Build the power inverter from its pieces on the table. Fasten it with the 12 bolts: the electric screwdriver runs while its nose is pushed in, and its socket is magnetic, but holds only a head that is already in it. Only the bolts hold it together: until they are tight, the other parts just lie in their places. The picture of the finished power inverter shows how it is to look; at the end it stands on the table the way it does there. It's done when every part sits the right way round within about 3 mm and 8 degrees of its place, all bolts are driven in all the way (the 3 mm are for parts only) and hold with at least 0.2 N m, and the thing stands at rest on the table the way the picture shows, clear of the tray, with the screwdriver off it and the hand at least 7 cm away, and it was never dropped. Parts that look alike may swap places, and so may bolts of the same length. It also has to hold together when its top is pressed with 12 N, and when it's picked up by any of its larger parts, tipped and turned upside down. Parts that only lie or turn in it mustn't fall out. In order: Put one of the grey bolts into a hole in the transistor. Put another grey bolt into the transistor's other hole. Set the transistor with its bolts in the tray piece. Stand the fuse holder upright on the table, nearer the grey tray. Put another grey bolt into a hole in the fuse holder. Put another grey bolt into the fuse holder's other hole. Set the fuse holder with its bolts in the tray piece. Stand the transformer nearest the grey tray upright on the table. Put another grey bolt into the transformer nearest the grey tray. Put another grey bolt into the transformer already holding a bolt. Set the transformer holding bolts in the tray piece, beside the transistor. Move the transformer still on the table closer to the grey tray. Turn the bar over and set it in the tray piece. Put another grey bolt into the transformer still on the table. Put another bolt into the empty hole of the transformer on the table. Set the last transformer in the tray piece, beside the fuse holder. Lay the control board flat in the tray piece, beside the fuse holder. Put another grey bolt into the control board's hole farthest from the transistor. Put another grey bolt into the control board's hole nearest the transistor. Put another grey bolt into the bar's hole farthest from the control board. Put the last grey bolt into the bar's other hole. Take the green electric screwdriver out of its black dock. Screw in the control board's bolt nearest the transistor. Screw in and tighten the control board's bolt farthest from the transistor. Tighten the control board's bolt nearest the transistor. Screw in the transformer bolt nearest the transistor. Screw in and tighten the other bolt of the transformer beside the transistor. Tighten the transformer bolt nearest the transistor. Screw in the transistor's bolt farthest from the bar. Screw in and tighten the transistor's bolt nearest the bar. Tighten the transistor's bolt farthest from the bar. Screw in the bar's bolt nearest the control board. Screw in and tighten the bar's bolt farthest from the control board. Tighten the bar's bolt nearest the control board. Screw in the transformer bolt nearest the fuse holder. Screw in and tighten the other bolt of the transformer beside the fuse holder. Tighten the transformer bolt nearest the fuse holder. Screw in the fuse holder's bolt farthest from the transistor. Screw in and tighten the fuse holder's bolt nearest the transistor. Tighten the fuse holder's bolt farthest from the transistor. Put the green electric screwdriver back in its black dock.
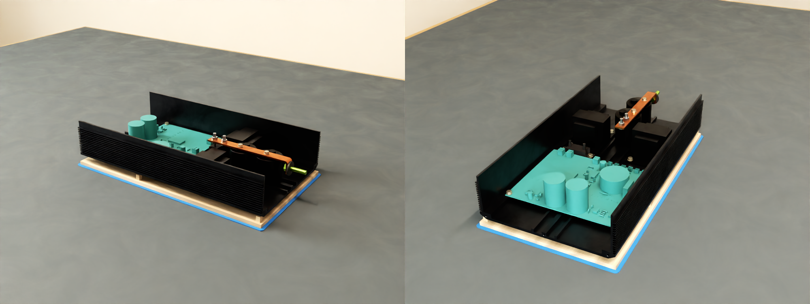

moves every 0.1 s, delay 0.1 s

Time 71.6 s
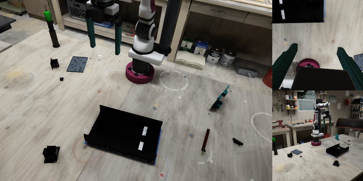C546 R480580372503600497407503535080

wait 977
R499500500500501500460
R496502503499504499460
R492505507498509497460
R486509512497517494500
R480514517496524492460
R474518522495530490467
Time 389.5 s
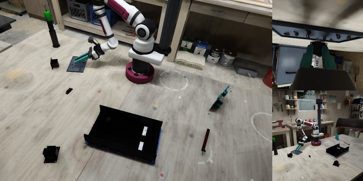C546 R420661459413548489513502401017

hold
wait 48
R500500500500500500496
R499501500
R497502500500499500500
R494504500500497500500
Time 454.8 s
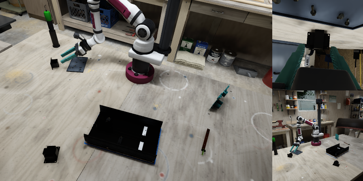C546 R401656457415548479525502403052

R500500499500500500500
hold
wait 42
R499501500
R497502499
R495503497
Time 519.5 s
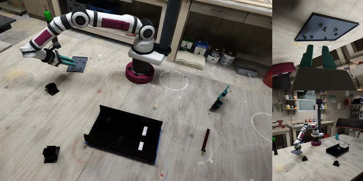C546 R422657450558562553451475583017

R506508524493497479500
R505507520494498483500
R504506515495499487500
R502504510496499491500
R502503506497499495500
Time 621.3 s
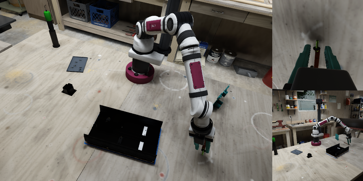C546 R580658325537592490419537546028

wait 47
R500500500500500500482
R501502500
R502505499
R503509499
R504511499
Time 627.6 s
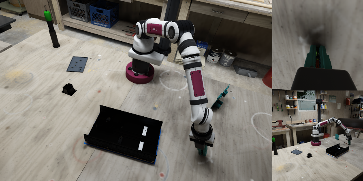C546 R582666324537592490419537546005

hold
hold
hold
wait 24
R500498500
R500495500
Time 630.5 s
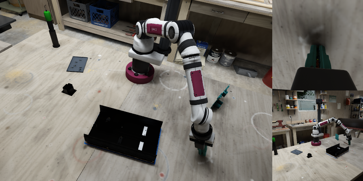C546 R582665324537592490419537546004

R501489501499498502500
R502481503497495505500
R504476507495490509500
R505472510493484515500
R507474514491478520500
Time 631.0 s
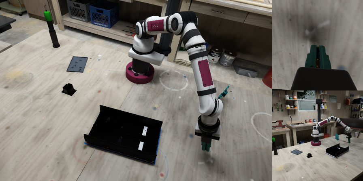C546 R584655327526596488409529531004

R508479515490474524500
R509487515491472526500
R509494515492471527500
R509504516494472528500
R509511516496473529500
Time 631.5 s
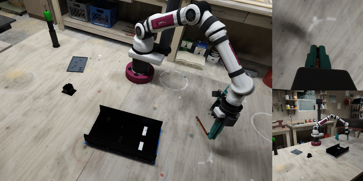C546 R589650336489597477403484480004

R509518515498474528500
R509523513499477526500
R507522511499482521500
R504517508500488514500
R502511505501493507500
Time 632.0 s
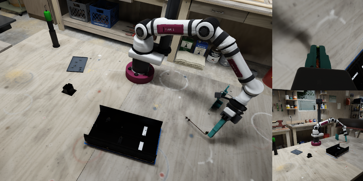C546 R593661343460585466432448449004

R501505502500497503500
hold
R500500500
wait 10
R500502500
R500503500
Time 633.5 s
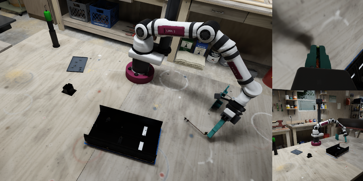C546 R593662343459584465435446447004

R500506500
R501507500
R501507500
R500505500
R500503500
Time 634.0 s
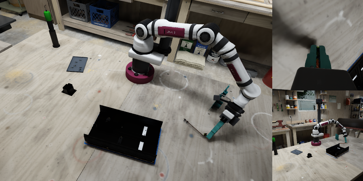C546 R594665343459584465435446447004

R500502500500500500514
R500501500500500500505
hold
hold
hold
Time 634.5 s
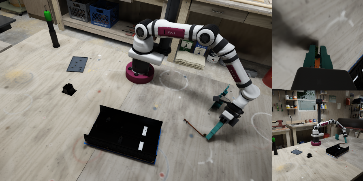C546 R594666343459584465435446447009

hold
hold
hold
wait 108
R501498501
R502495502501500499519
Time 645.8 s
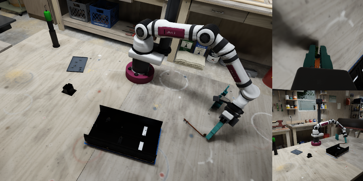C546 R594666343459584465435446447009

R500488505505501498500
R497482508510501496500
R490478512518502492500
R482478515525502488500
R477485516530503485500
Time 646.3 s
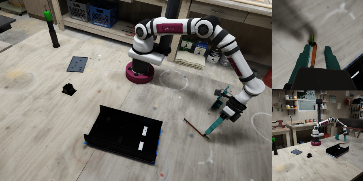C546 R590656348469594488428469438028

R475494517533503483500
R476503516531503482500
R478509514527503482500
R483511511521502486500
R490510507514501491500
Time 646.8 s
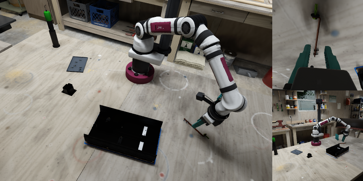C546 R579657356500593536425523439028

R495507503507501495500
hold
hold
hold
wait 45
R500500500500500500482
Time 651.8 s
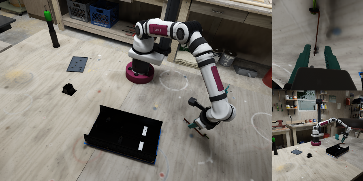C546 R577659356504591541425530441028

R500501501
R500503503
R500506505
R501509507500501500500
R501511507
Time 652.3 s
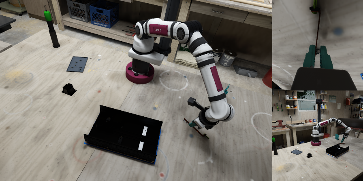C546 R577661358505591541425530441009

R501511507501501499500
R501509505
R500506503500500500500
R500503502
hold
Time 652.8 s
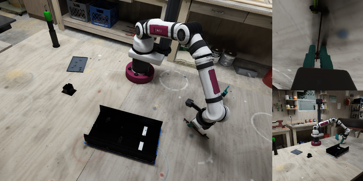C546 R578665361505591542425531442009

hold
R500500499500500500491
hold
R500500500
hold
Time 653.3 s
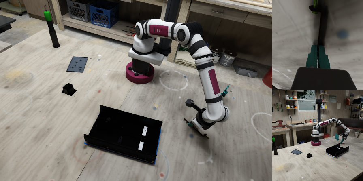C546 R578666361505591542425531442002

hold
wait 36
R500498500
R500495500
R497490499500501501500
R493484497499502502500
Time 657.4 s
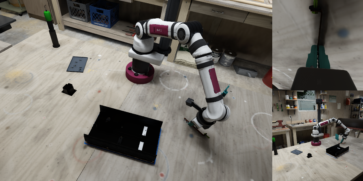C546 R577663360505591542424531443002

R484480494499505504500
R474477491498509508500
R464476489497512511500
R456477488497513513500
R451479488497514515500
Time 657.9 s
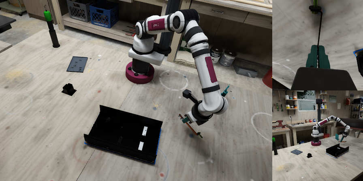C546 R562652356499593537412517456002

R450481489498515516500
R449482491498516516500
R449484493498516516500
R448485496499515516500
R447486499500515516500
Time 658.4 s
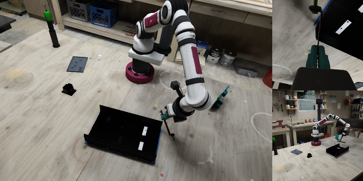C546 R535643352485592536402491483002

R447488502500516516500
R447489504500516517500
R447491506501516517500
R447493509502516517500
R446495512502515517500
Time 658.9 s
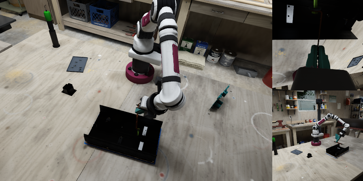C546 R508638354472585544408463511002

R446497514502515517500
R448498516503515517500
R449500519504515517500
R450502521505515516500
R452503523506515516500
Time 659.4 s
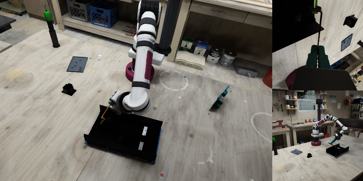C546 R480638364464572559428438532002

R454505526506515516500
R455507528506514516500
R457509531507514515500
R458510533508514515500
R460512534508513514500
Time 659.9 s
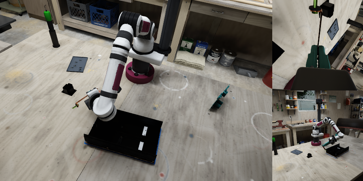C546 R456642379465554577458418538002

R463514535509513514500
R465516536509513513500
R467518537510512513500
R471519536509511512500
R475519533509509510500
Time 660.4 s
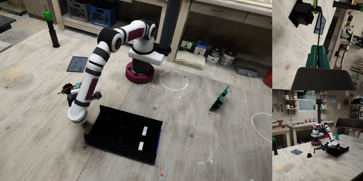C546 R438650399476533591486406530002

R482516525507507507500
R488512517504504505500
R493507509502502502500
R497503504501501501500
hold
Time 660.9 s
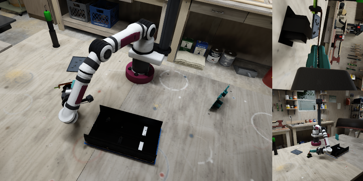C546 R433656407481524595496403524002

hold
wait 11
R500501499
R501502499
R501505500
R500507500
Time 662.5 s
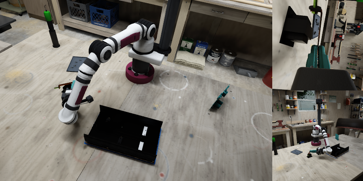C546 R433656407481524595496403523002

R500507500
R500506500
R500505500
R500503499500500500514
R500501499500500500512
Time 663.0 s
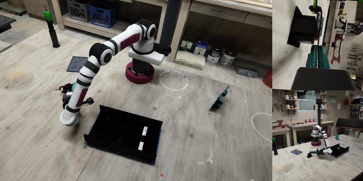C546 R433659407481524595496403523002

hold
hold
hold
hold
hold
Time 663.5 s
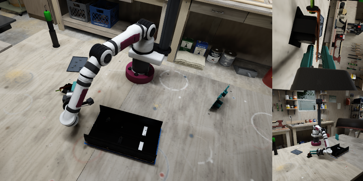C546 R433660407481524595496403523014

hold
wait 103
R500500498
R501499495500500500514
R502498493497500499500
R502496492494499497500
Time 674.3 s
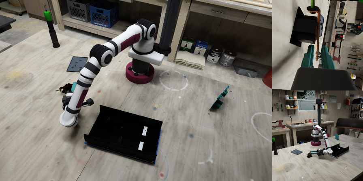C546 R433659405481525595495403525025

R501495494490499494500
R501495497485499492500
R501495501479499490500
R501494503475498488500
R500494504472498488500
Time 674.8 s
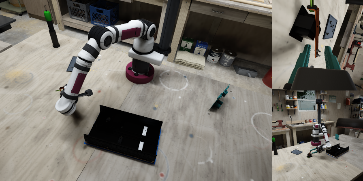C546 R434656404484556581480417553028

R500495504470497488500
R500495504469495488500
R500495504468494488500
R501496504467494489500
R501496504468493491500
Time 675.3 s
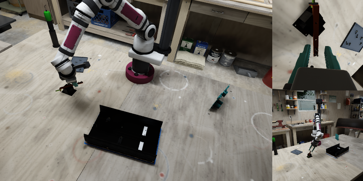C546 R434653406495593536461465585028

R500496503472493493500
R500497502476495495500
R500499502483497497500
R500499501490498498500
R500499500495499499500
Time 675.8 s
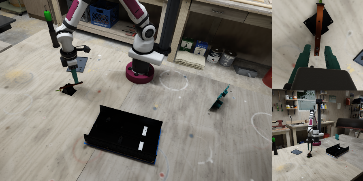C546 R434651407500600498452502588028

R500500500
hold
hold
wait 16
R500501500500500500494
R500503500
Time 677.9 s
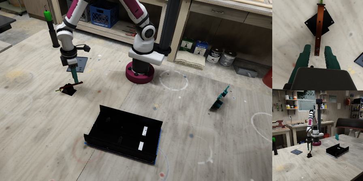C546 R434651408500600497452503588028

R500506500499500499500
R500510500498500499500
R500512501
R500512500499499500500
R500511499
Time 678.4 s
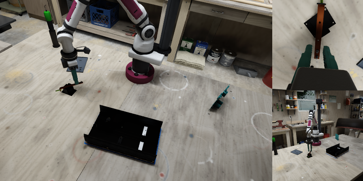C546 R434656408501600495452505587022

R500507499
R500504500
hold
hold
R500500500500500500485
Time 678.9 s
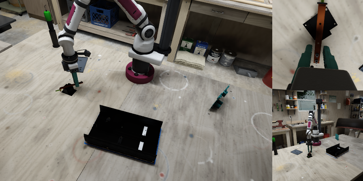C546 R434659408501600494451506587022

hold
hold
hold
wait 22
R500498500
R500495500
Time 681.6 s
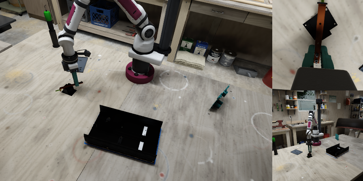C546 R434659408501600494451506587012

R503490497500502500500
R507486493500503500500
R513483484500505500500
R520483476500508499500
R527485469500511499500
